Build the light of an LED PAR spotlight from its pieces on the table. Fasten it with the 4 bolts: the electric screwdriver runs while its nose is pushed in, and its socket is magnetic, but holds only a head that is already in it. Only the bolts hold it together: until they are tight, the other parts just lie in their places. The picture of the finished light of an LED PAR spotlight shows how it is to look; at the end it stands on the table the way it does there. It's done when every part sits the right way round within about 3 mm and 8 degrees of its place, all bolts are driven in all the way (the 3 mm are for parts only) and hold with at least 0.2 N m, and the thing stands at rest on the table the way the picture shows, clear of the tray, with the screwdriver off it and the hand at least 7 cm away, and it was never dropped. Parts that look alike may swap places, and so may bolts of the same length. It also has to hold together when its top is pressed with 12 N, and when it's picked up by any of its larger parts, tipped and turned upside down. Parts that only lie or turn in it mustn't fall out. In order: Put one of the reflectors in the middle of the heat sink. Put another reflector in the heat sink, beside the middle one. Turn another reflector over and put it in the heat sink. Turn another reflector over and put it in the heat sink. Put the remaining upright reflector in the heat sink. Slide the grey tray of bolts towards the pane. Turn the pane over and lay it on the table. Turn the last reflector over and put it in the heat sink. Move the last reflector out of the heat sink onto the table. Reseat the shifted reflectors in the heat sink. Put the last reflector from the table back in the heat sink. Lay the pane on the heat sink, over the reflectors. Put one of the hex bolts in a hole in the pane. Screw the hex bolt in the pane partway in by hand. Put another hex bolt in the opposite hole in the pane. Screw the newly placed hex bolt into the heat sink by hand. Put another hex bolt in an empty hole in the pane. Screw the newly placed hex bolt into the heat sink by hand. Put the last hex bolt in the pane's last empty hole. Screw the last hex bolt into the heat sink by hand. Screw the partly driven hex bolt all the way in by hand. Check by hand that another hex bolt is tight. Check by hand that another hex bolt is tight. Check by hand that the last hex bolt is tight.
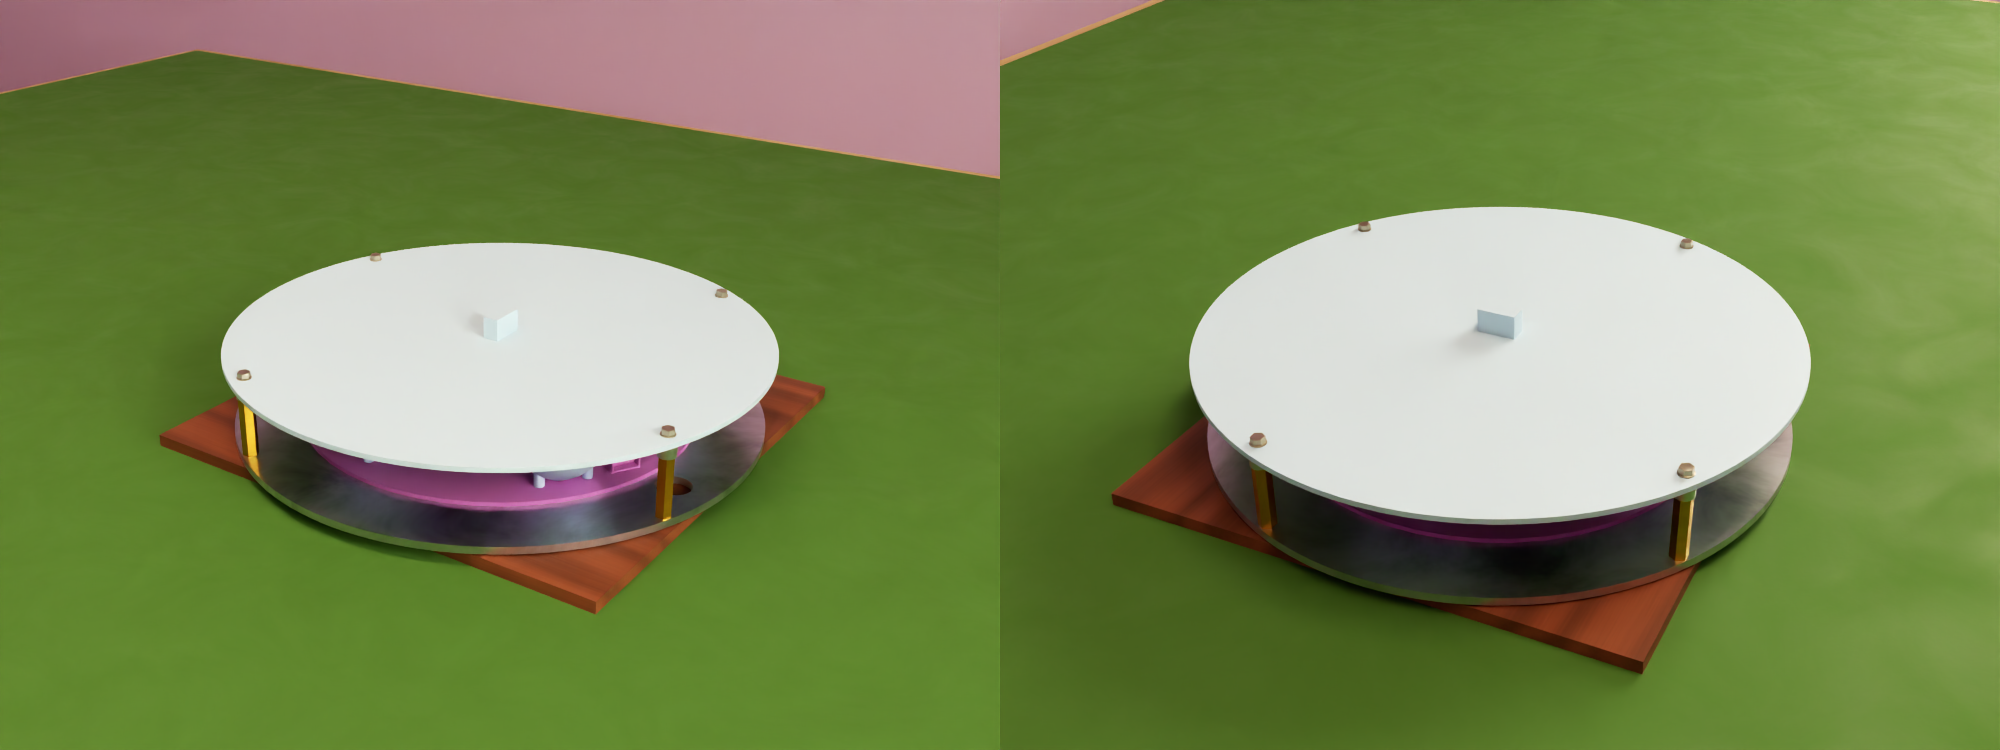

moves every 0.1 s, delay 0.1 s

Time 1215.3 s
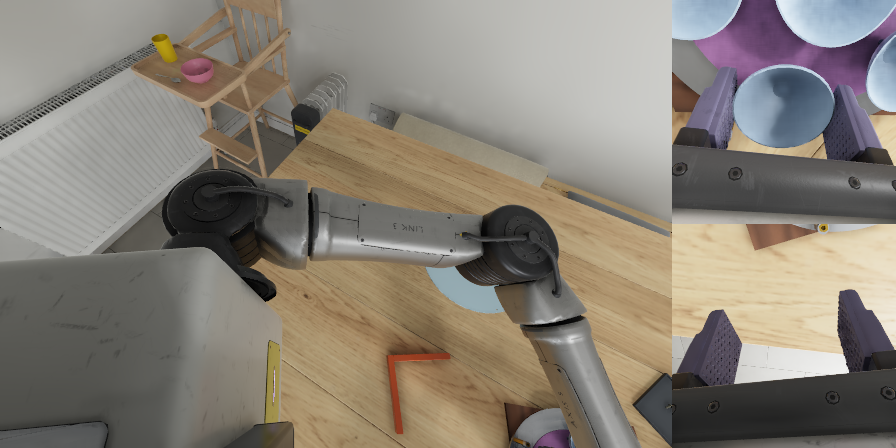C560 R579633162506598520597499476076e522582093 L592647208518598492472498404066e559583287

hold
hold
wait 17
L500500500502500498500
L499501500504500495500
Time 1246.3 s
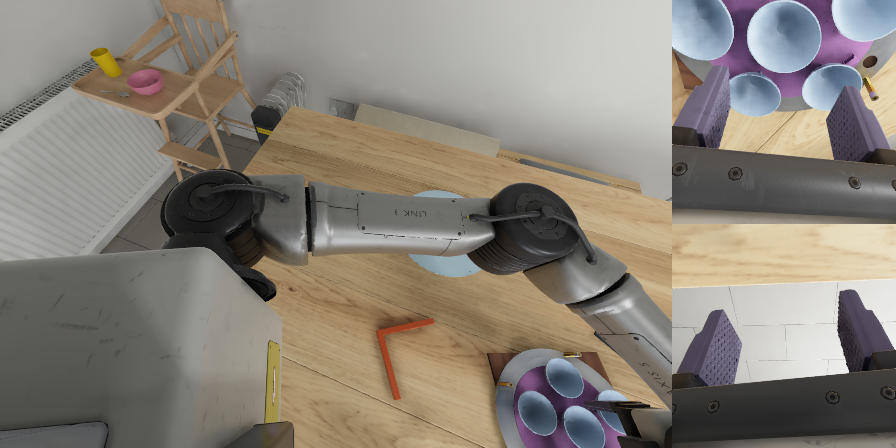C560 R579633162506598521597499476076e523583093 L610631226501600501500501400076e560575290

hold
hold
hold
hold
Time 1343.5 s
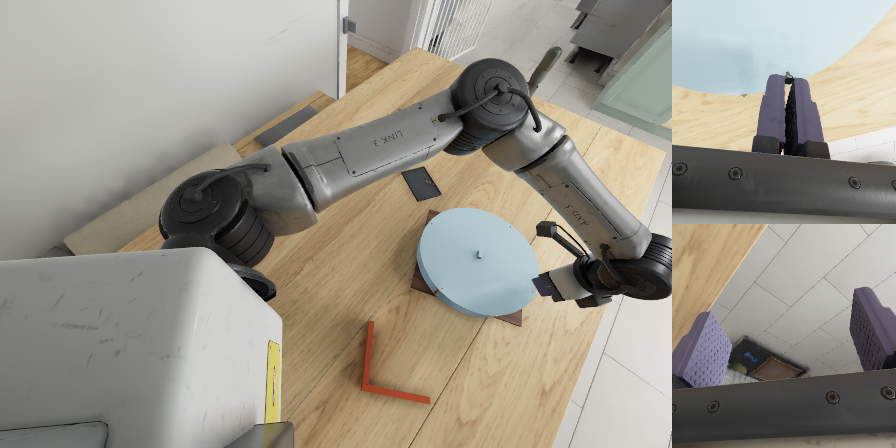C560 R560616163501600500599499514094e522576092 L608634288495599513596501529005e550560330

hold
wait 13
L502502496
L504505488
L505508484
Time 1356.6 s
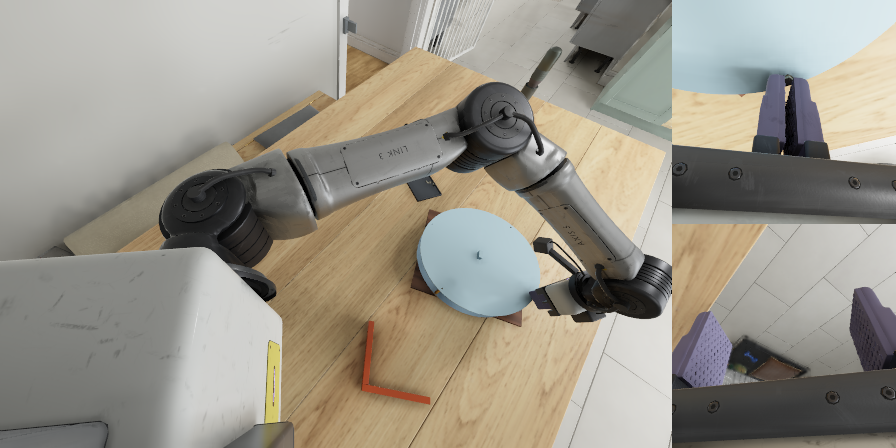C560 R560616163500600500599499514094e522576092 L610641283495599513596501529004e553565325

hold
hold
L502500500
L502501500
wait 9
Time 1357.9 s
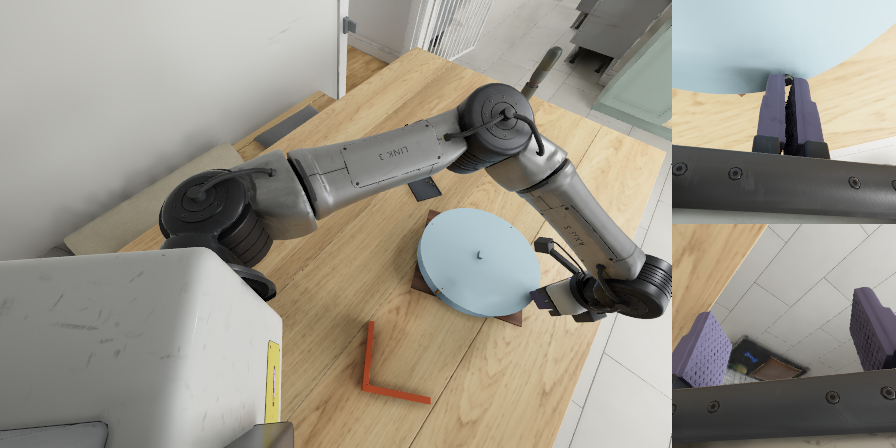C560 R560616164500600500599499514094e522576092 L610641283494599513596501529004e553565325

hold
L501501500
L500501501
L498501501
hold
L498501501
hold
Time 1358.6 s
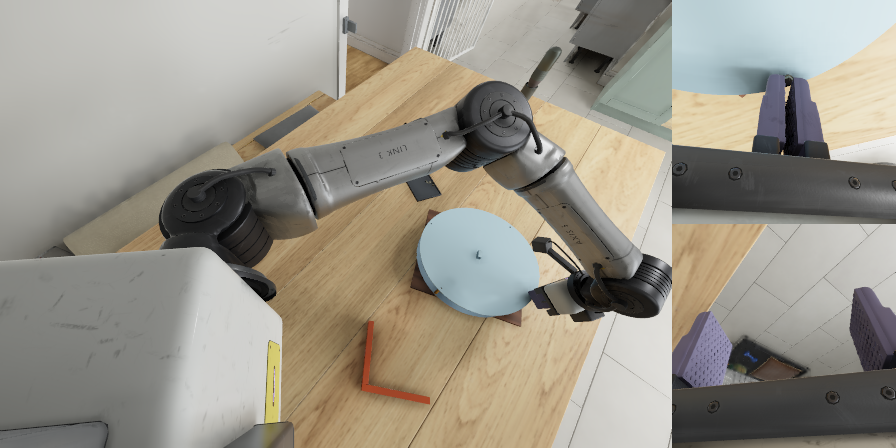C560 R560616163501600500599499514094e522576092 L609641284496599513596500529005e552565326

hold
hold
hold
L499501501
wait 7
L500501501
L501501501
L502500501
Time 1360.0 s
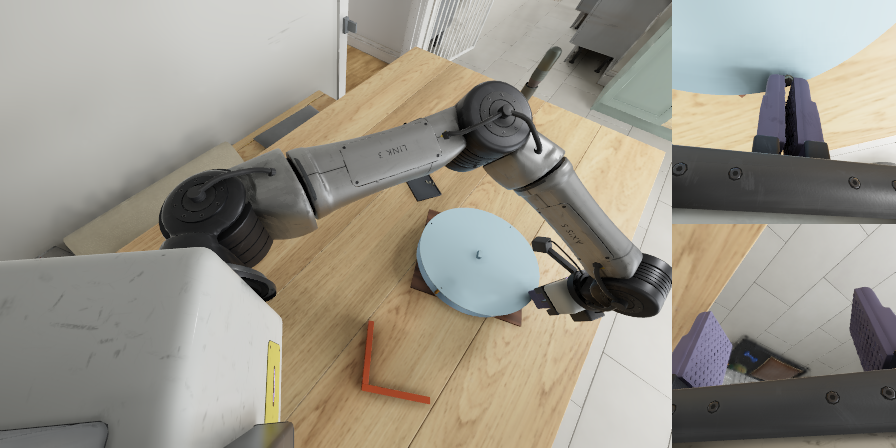C560 R560616163501600500599499514094e522576092 L609641284495599513596501529005e553565326

L502500500
hold
L503500500
hold
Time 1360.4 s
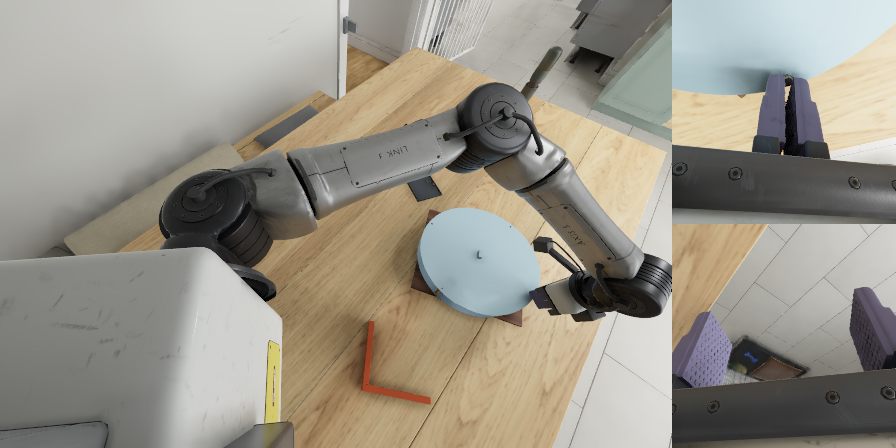C560 R560616163500600500599500514094e522576092 L610641284495599513596501529005e553565325

L502500500
L501501500
hold
hold
hold
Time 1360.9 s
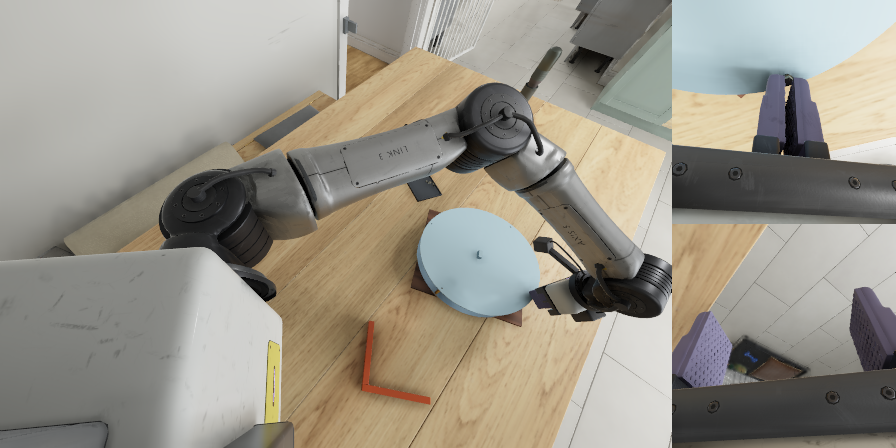C560 R560616164500600500599499514094e522576091 L610641284495599514596501529005e553565325

hold
hold
hold
hold
hold
hold
hold
L501500499
L501500498
hold
L502500498
L502501498
hold
hold
L501501499
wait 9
L501501498
hold
L501500497
hold
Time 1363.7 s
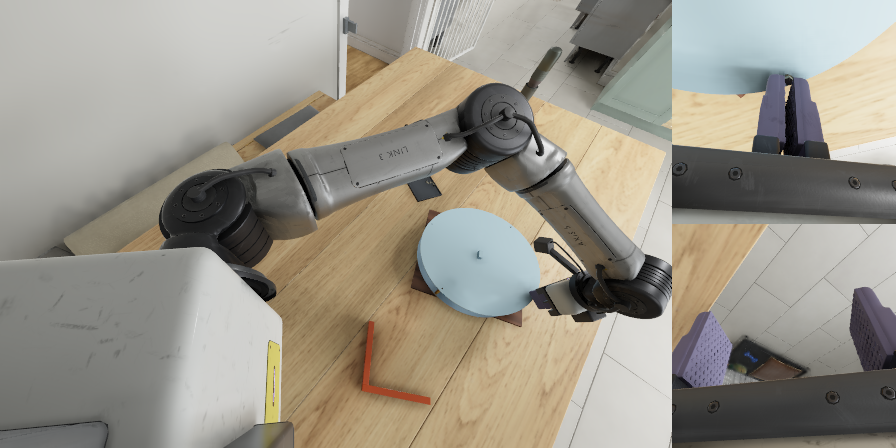C560 R560616164500600500599499514094e522576091 L610641284495599514596501529005e553565325

hold
L500501498
L500501500
L500502501
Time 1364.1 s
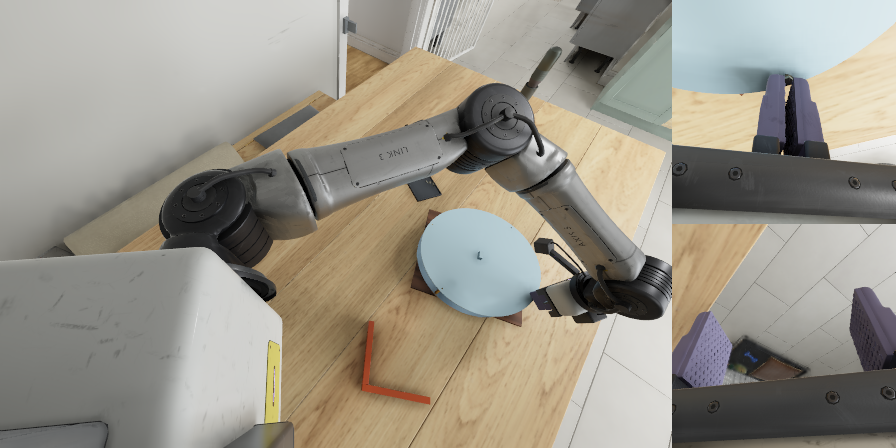C560 R560616163501600500599499514094e522576092 L610641283495599513596501529005e553565325

hold
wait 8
L499501501
L498501502
L497501502
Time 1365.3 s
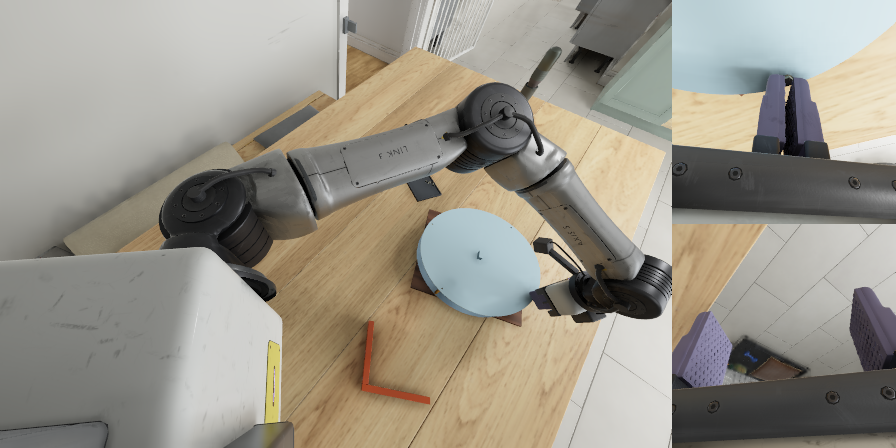C560 R560616163501600500599499514094e522576092 L610641283495599513596501529005e553565325

L497501502
hold
L498501501
L499501500
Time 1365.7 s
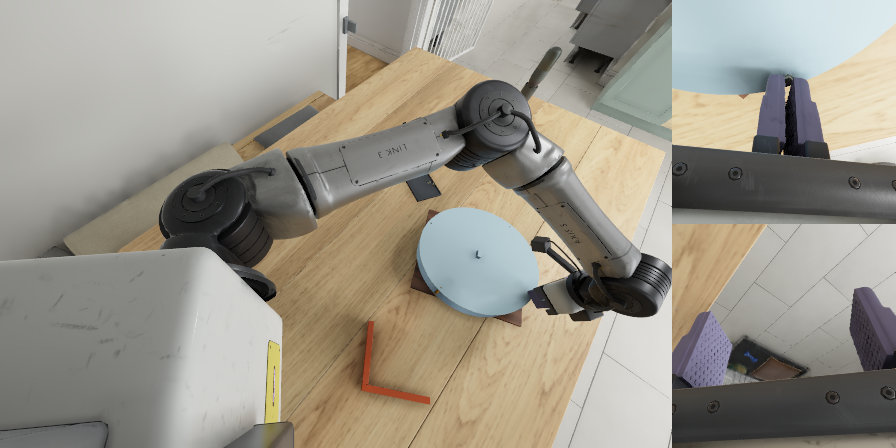C560 R560616163501600500599499514094e522576092 L609641284495599513596501529005e552565326

hold
L501502499
hold
hold
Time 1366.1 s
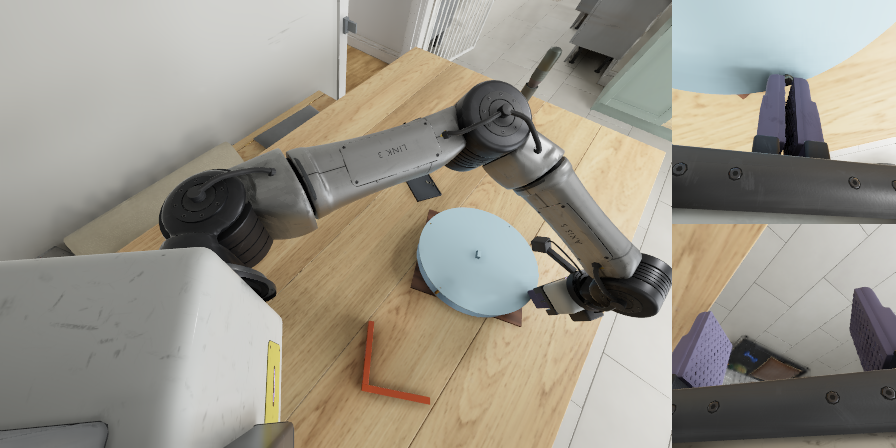C560 R560616164501600500599499514094e522576091 L609641284495599514596501529005e552565326

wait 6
L500501499
L501501499
hold
L501500498
L501501498
L501501498
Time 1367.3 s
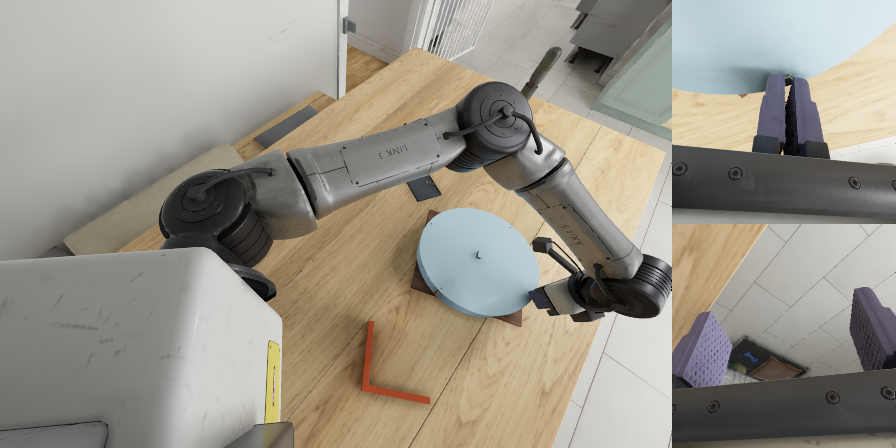C560 R560616164501600500599499514094e522576091 L609641283495599513596501529005e553565325

hold
L500501500
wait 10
L499501500
hold
L498501500
hold
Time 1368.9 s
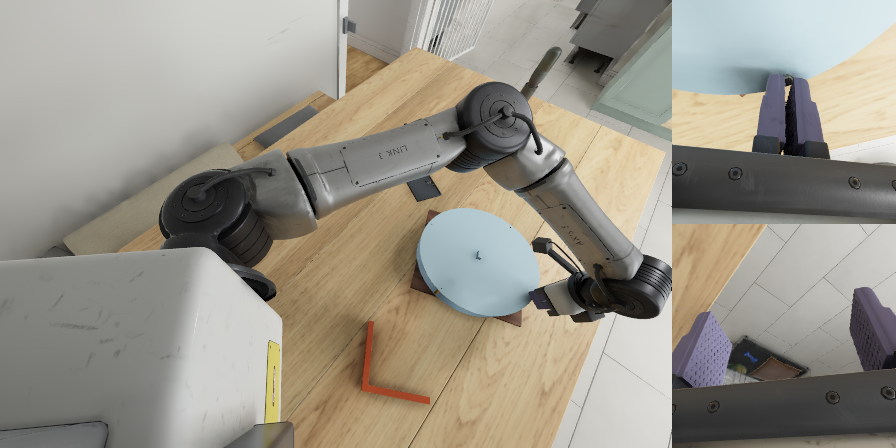C560 R560616163501600500599499514094e522576092 L609641283495599513596500529005e552565326

hold
hold
L500502500
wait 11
L501502500
L502501499
hold
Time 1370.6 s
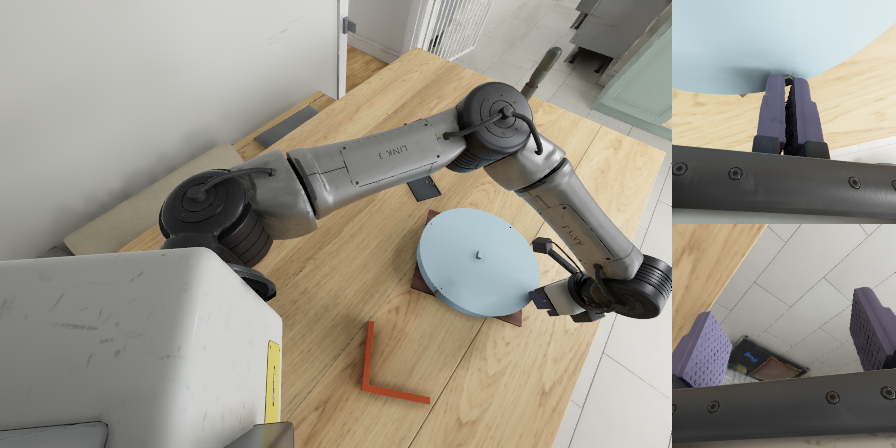C560 R560616164501600500599499514094e522576091 L609641283495599514596501529004e553565325

hold
L501501499
hold
hold
L500502500
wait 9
L500501499
L499501499
hold
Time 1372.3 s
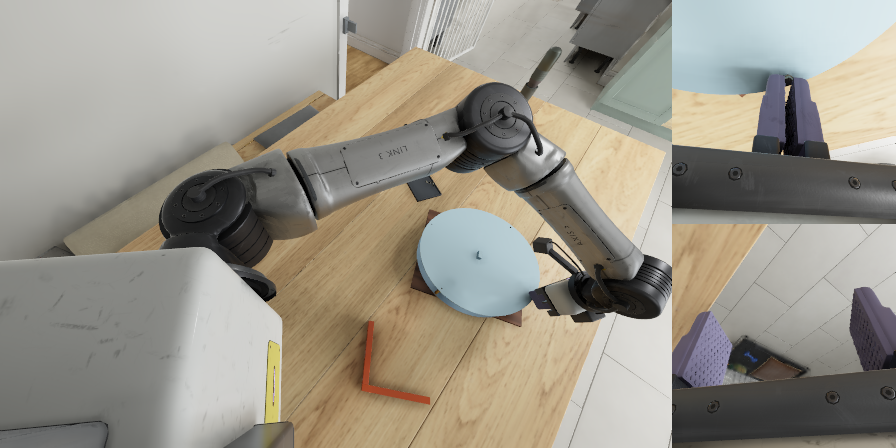C560 R560616164501600500599499514094e522576091 L609641283495599514596501529004e553565325

L499501499
hold
hold
hold
L499502500
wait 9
L500501500
L501500501
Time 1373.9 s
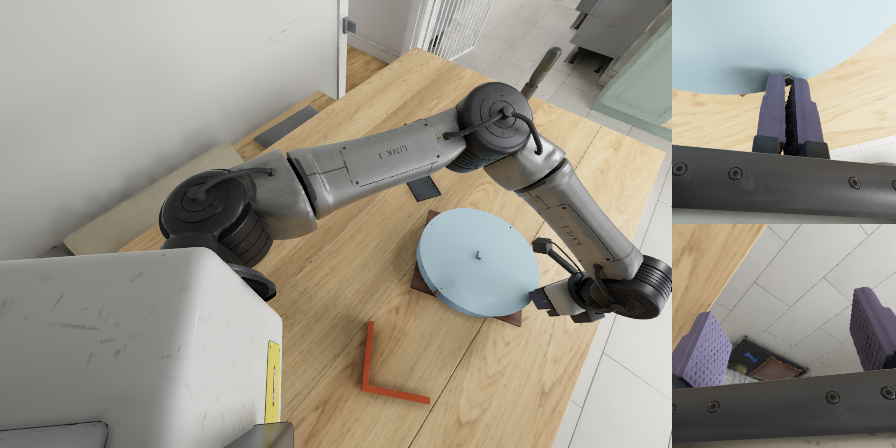C560 R560616164501600500599499514094e522576092 L609641283495599513596501529004e553565325

L502500502
hold
L503500501
L502500501
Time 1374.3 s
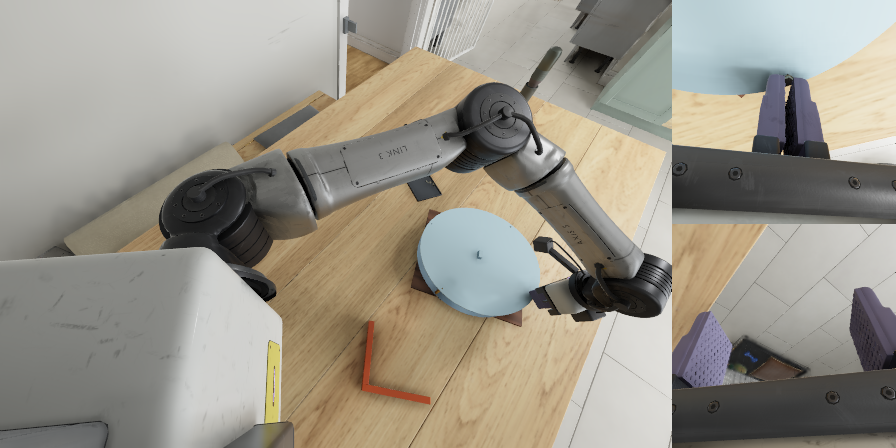C560 R560616163500600500599499514094e522576092 L610641284495599513596501529005e553565325

hold
L501501500
hold
hold
hold
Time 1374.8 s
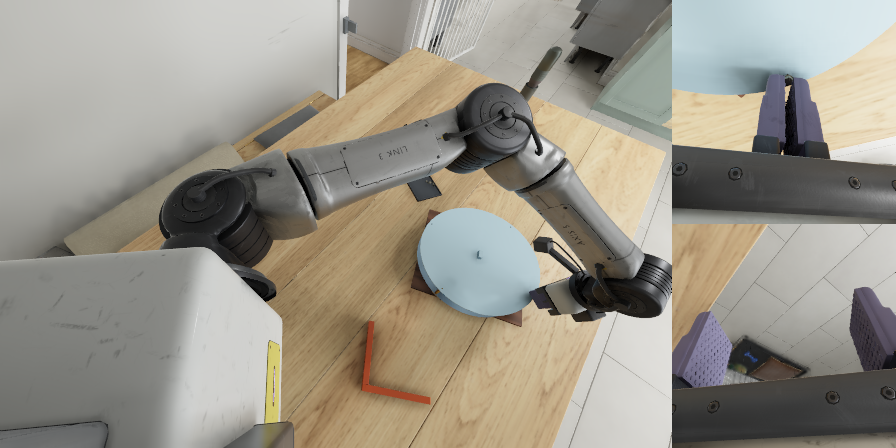C560 R560616163500600500599499514094e522576092 L610641284495599513596501529004e553565325

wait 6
L501501501
L500500502
L499500503
L499500503
Le500497500
L499501503
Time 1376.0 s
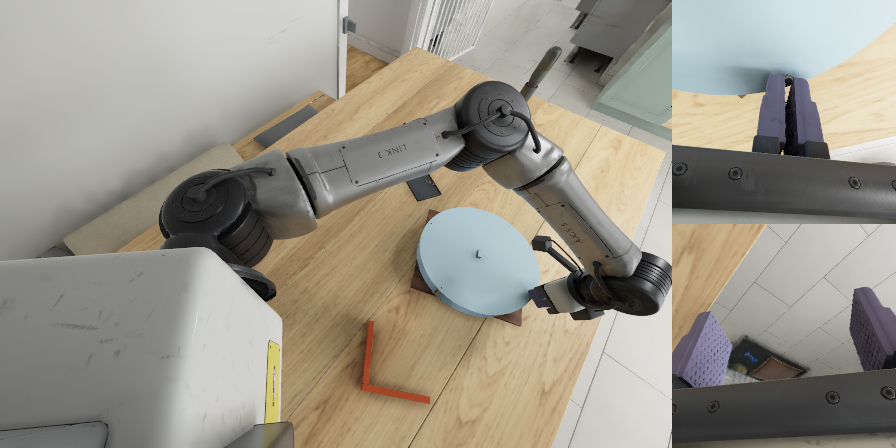C560 R560616163501600500599499514094e522576092 L609641284495599513596501529005e552565326

L500501502
L501502501
hold
hold
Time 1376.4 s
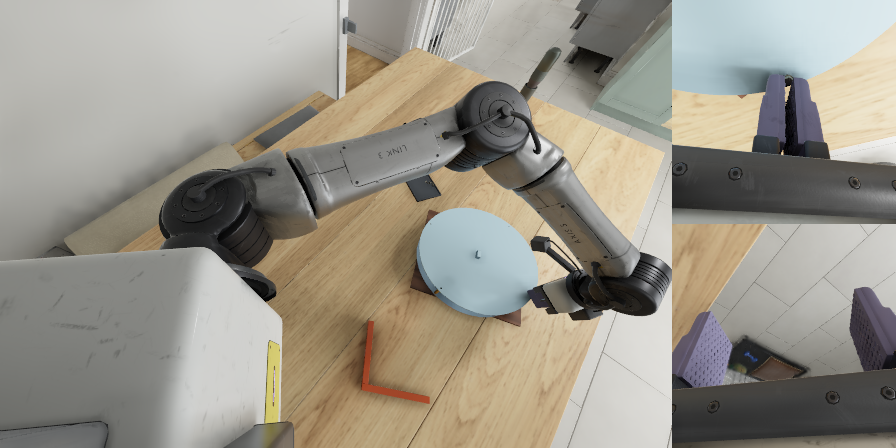C560 R560616163501600500599499514094e522576092 L609641284495599513596501529005e553565326

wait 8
L501501500
L502501499
hold
L502501499
